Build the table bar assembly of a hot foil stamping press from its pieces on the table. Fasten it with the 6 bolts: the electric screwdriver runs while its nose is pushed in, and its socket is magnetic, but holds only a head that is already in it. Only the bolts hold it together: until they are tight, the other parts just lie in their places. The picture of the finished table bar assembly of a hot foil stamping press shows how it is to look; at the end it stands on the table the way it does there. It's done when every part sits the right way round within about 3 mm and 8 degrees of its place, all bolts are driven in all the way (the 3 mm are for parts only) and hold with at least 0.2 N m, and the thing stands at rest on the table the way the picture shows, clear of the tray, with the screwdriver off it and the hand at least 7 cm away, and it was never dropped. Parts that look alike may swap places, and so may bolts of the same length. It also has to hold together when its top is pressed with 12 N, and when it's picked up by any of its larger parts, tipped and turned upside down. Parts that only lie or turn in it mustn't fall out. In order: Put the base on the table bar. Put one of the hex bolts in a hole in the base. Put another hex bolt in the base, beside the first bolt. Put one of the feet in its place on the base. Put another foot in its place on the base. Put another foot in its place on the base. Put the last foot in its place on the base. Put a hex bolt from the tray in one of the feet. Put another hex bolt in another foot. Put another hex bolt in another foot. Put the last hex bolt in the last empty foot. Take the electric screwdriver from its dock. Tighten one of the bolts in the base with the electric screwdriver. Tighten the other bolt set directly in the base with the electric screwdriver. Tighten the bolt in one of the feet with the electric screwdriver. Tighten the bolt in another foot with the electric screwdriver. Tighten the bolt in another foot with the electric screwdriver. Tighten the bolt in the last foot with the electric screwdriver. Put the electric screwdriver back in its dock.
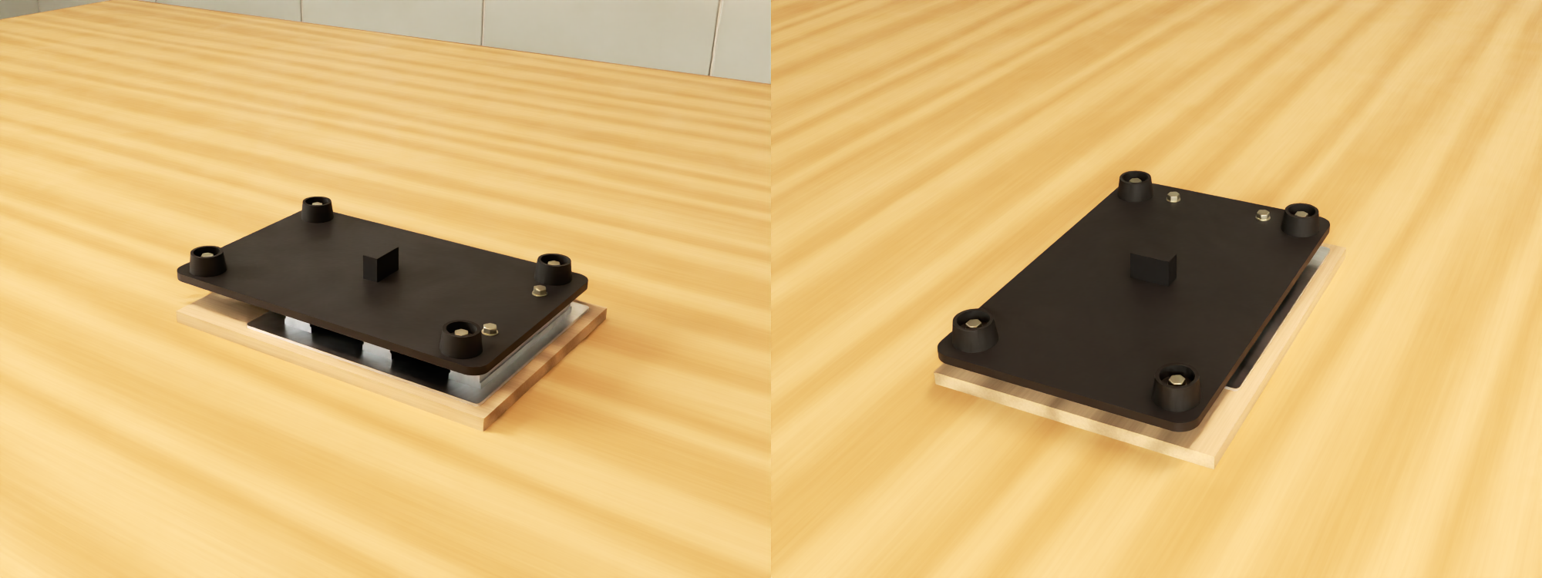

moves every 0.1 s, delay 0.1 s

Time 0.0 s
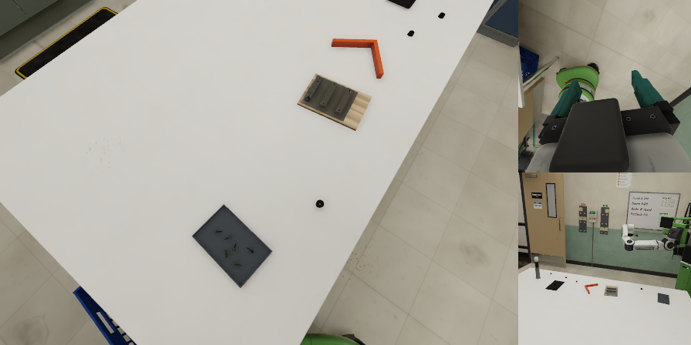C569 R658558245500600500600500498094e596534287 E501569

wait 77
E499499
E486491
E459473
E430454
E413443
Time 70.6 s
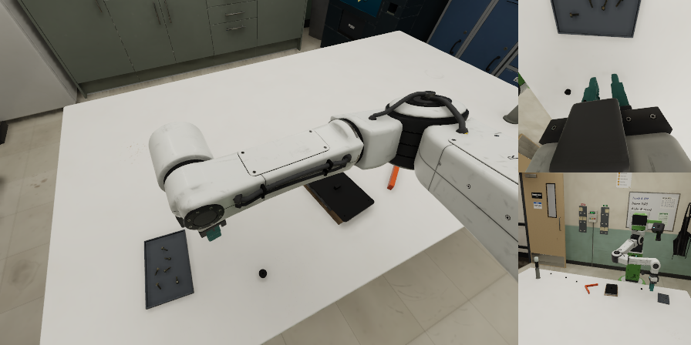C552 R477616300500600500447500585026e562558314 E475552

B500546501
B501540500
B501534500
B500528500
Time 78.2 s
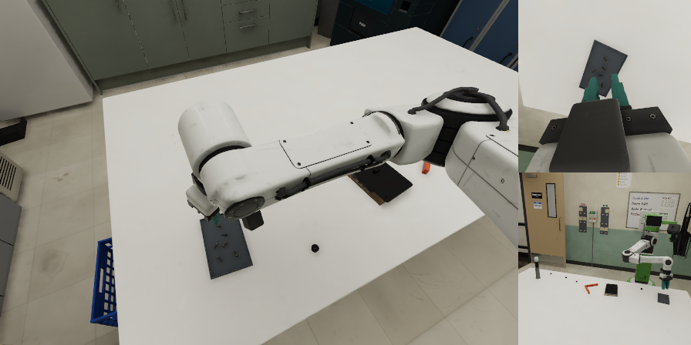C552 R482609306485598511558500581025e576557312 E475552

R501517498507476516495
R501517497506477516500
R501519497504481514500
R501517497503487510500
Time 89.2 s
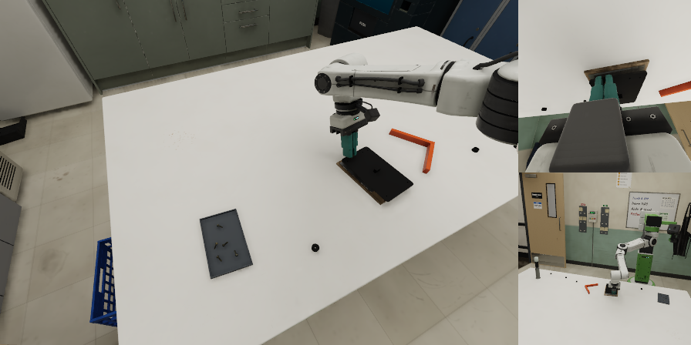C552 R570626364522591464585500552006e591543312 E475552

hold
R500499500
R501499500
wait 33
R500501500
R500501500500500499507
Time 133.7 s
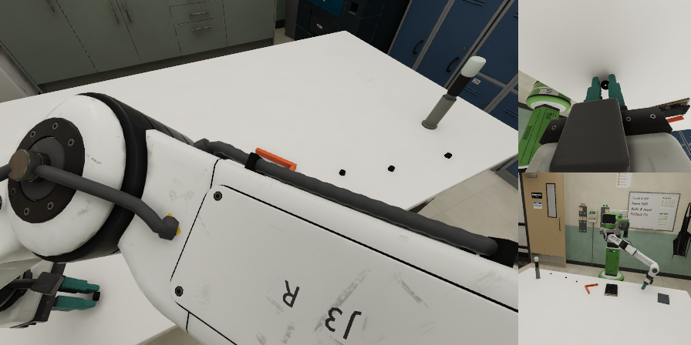C552 R421627270534594506483500598017e479533273 E475552

R501503501500500499508
R501501501500500500500
hold
hold
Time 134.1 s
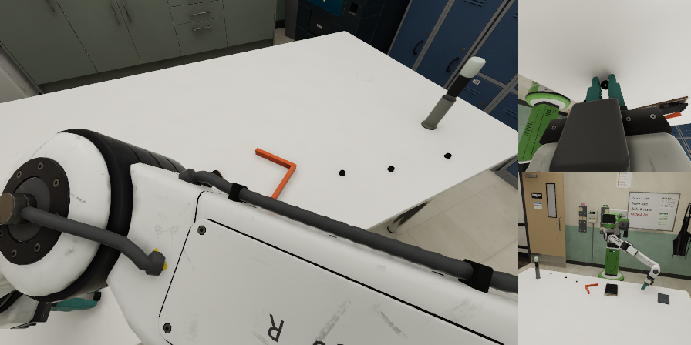C552 R421628270537593507482500598021e477536269 E475552

hold
hold
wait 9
R500500500500500503500
R499499500498500511500
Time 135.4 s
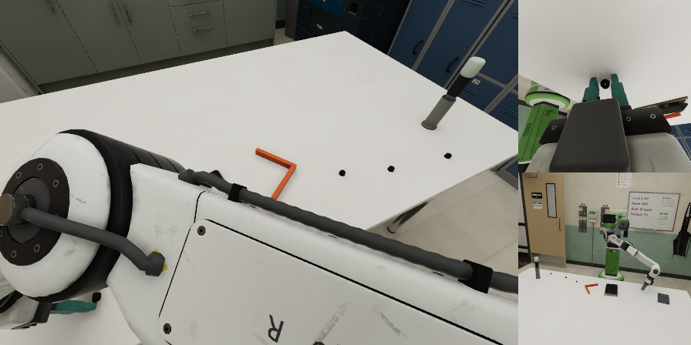C552 R421628270537593507482500598025e477536269 E475552

R499497501497500519500
R500497501495500525500e533469547
R500499500494500528500
R499500500494500530500
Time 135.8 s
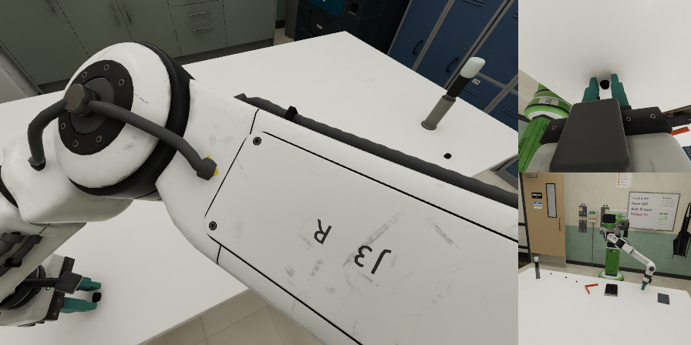C552 R421629270513599504482499598025e486528283 E475552

R500501499494500530500
R500498499494500529500
R501499498494500527500e551533537
R500498497494499527500e561561535
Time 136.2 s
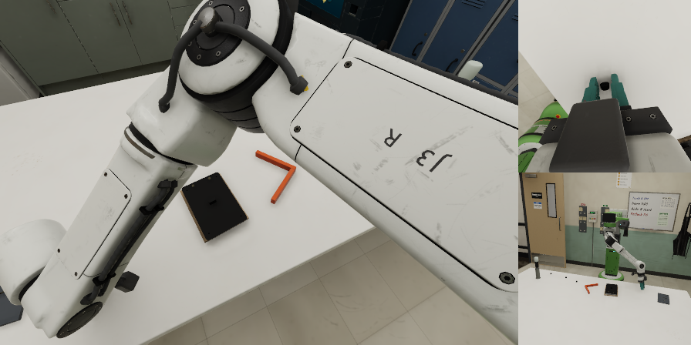C552 R420630270471596496482499598025e503526300 E475552

R499496499494500529500
R499494501494500529500
R503498501495500525500e564580498
R504501502497501519500
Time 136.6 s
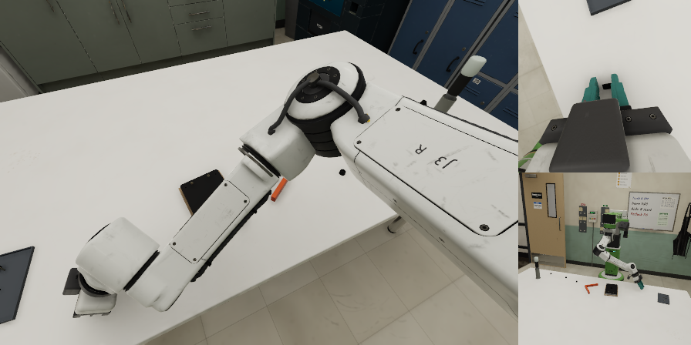C552 R421626269437577488482500598025e529550311 E475552

R503502502499501511500
R500502502500500504492
R499501501500500501500
hold
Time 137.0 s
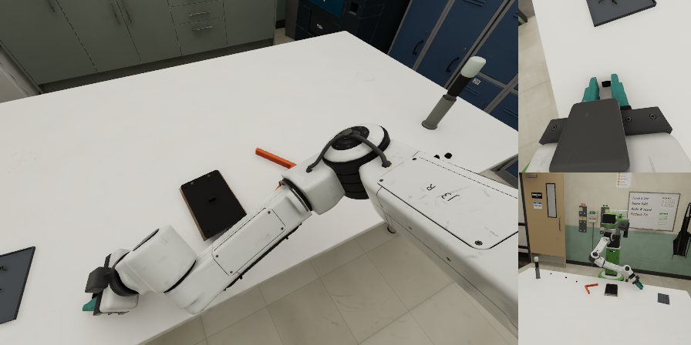C552 R422626270425564486482500598025e543568308 E475552

hold
R501500500500500500493
hold
R500500500500500500493
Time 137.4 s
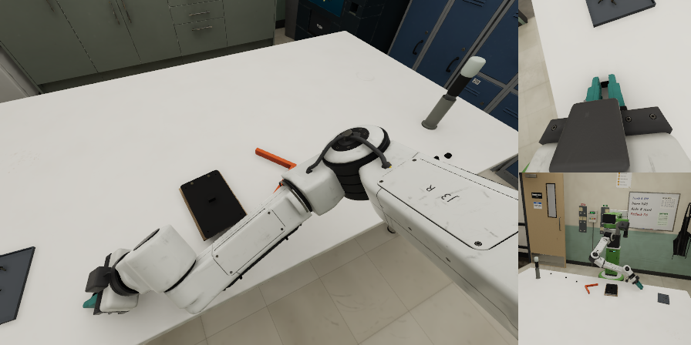C552 R422626270424564486482500598017e543569308 E475552

R500500500
R500499500500500497500
R500497500502500488500
R500496500504500479500
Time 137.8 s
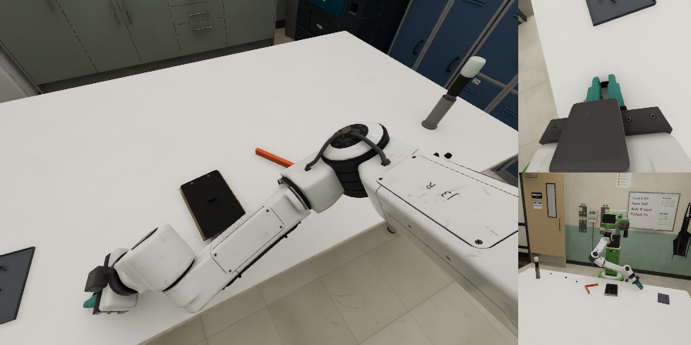C552 R422626270427567486482500598016e542567308 E475552

R500497500505500473500e436415502
R500498500506500470500e432417488
R500498501506500470500e438440477
R501499500506500469500
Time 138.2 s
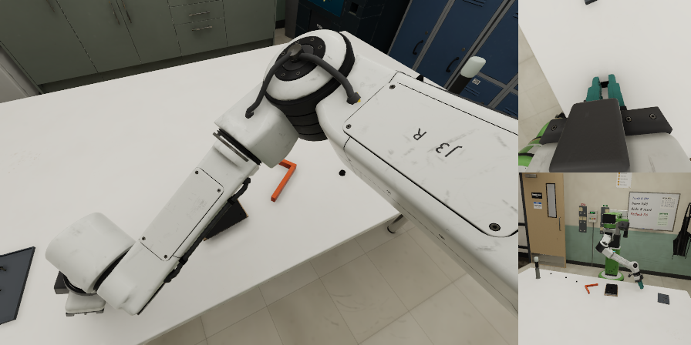C552 R421626270457590493482500598016e519537309 E475552

R501499499506500469500
R501500498506500468500
R501500499506500468500
R500500498505500469500
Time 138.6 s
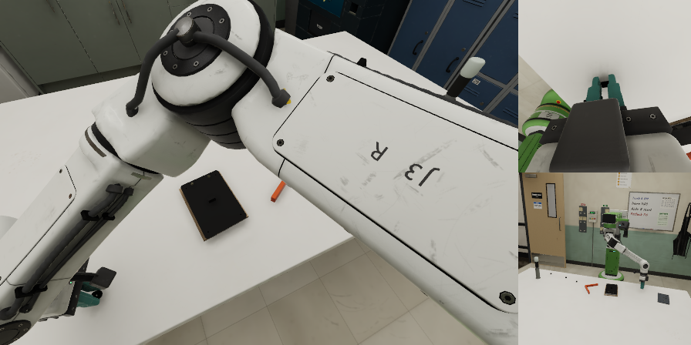C552 R422626270501600501482499598016e497526294 E475552

R499503498504500473500
R499507498504500479500
R500507499503500488500
R501504500501500496515
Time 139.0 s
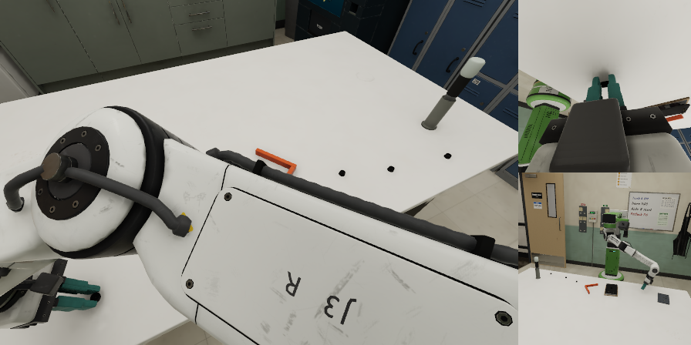C552 R421628269535593506482500598016e480536274 E475552

R500502502500500500509
R500501501
hold
hold
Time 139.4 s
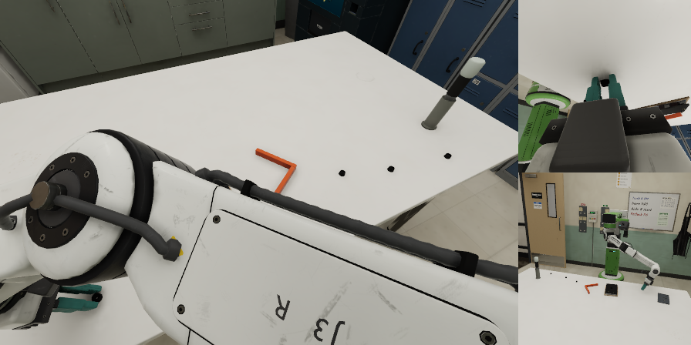C552 R421628270536593506483500598023e478538271 E475552

hold
R500500500500500501503
R499499500499500506500
R499499500498500513500
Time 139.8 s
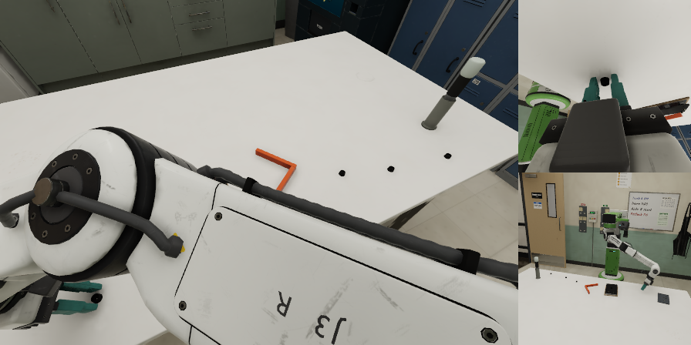C552 R421628270535593506482500598025e479538271 E475552

R499500501497500516500e521480534
R498503500497500517500
R498504500497500517500
R497502500497500517500
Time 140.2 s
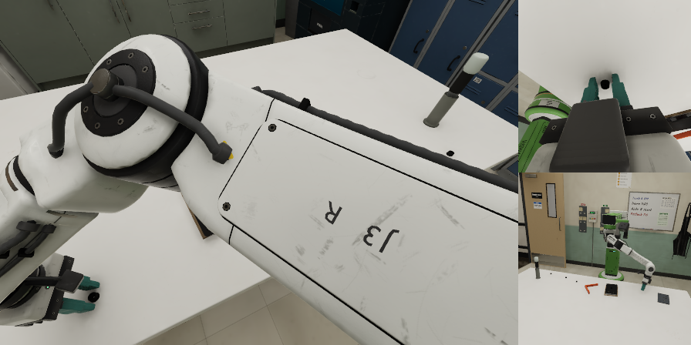C552 R420626270512599503482499598028e486529284 E475552

R499503499497500511500
R500501499
hold
hold
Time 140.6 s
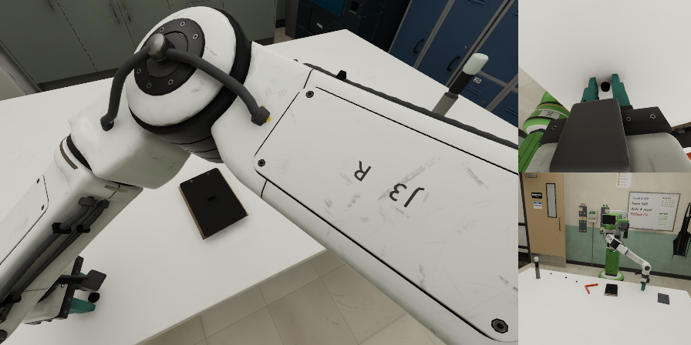C552 R420627269499600500482500598028e493527291 E475552

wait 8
R500500500500500500492
hold
hold
hold
hold
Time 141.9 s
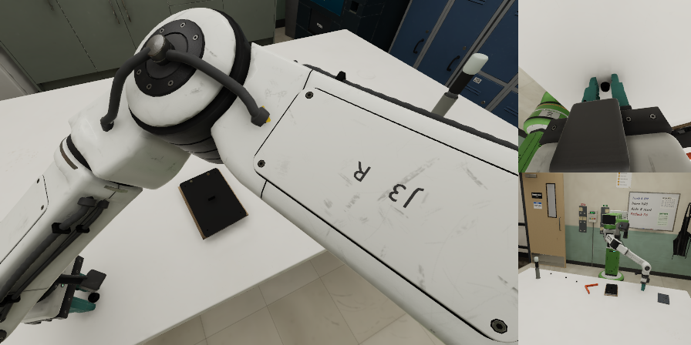C552 R420627270500600500482500598021e493527291 E475552

R500500500500500500492
hold
hold
R501494501
R502484503500500500493
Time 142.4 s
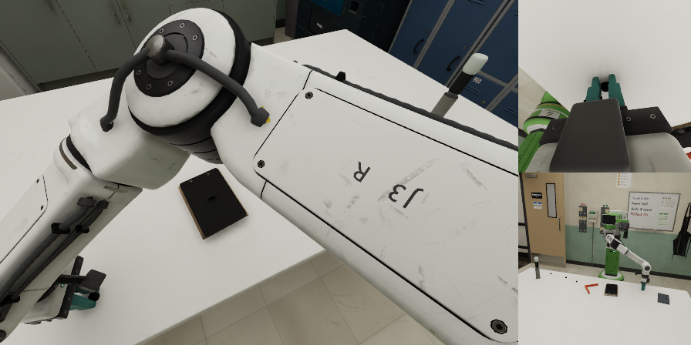C552 R420627270500600500482500598017e493528291 E475552

R507477514
R514478531500501500500e520482517
R521483543
R524487547500501500500
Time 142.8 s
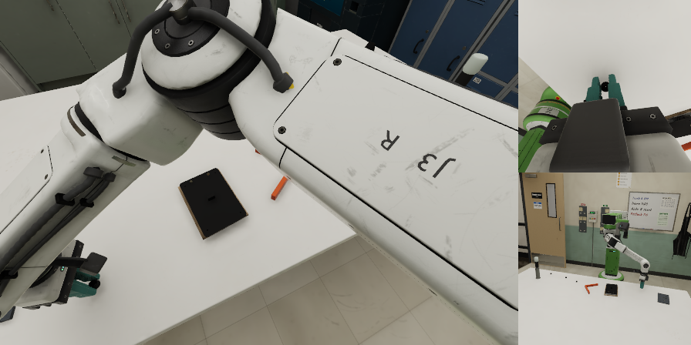C552 R423620276499600500483500599017e498522295 E475552

R525490547500502500500e529490520
R524491546
R524493546500502499500
R524496547500502499500e525497514
